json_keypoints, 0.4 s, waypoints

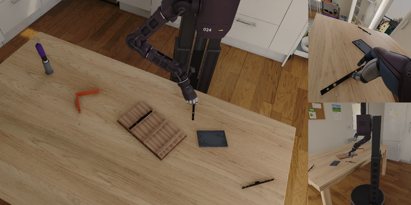R 249 -42 65, -5 30 -95, 92 39 7, 13, tips 13 21 105, 13 57 105, 5 37 62, -8 33 56, -18 33 50. Base. Camera 1164 -323 1208, -62 5 -79, 0 100 6
{"arm": {"points": [254.8, -78.5, 179.4, 233.4, -48.8, 63.9, 263.9, -35.8, 66.4], "thumb": [12.6, 21.3, 104.5], "index": [12.8, 57.3, 105.2], "middle": [4.9, 37.1, 62.2], "ring": [-8.2, 33.4, 55.8], "little": [-17.8, 32.6, 49.6]}, "base": [0.0, 0.0, 0.000]}

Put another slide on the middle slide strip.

{"arm": {"points": [257.1, -55.9, 187.0, 238.4, -50.9, 67.4, 260.1, -25.1, 69.9], "thumb": [13.0, 21.1, 104.4], "index": [12.5, 57.8, 105.2], "middle": [4.7, 37.0, 62.2], "ring": [-8.2, 33.4, 56.0], "little": [-17.7, 32.6, 50.6]}}
